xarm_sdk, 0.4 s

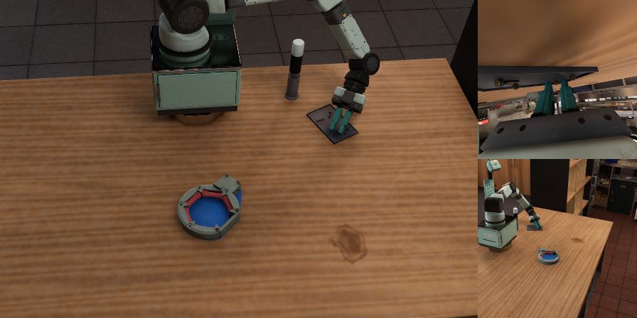R 163 425 21, 69 -46 -56, 55 83 0, 17. Camera 1486 -98 1429, -65 11 -75, 12 99 4
arm.set_servo_cartesian([163.2, 425.2, 21.3, 179.8, 56.0, 146.2])
arm.set_gripper_position(155)

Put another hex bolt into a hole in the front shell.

arm.set_servo_cartesian([163.0, 424.7, 22.8, 179.8, 55.9, 146.2])
arm.set_gripper_position(2)
